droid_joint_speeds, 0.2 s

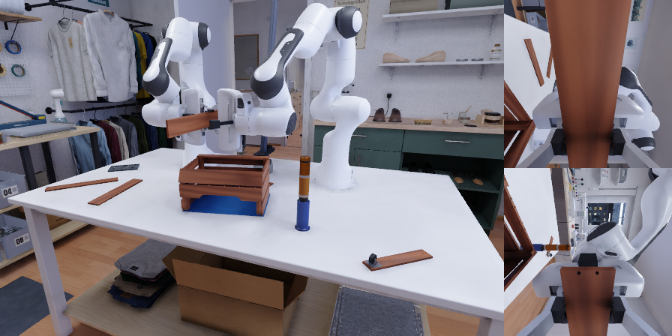R joints -4 -3 25 145 107 78 -53, 457 -21 331, 1 100 -1, 0 1 100, 49. L joints 20 3 2 138 107 76 -53, 489 0 331, -1 -100 0, 0 0 100, 49. Camera 1372 523 468, -88 -38 -29, -39 92 -1

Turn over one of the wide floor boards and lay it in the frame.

[0.00, 0.00, 0.00, 0.00, 0.00, 0.00, 0.00, 0.52, 0.00, 0.00, 0.00, 0.00, 0.00, 0.00, 0.00, 0.16]
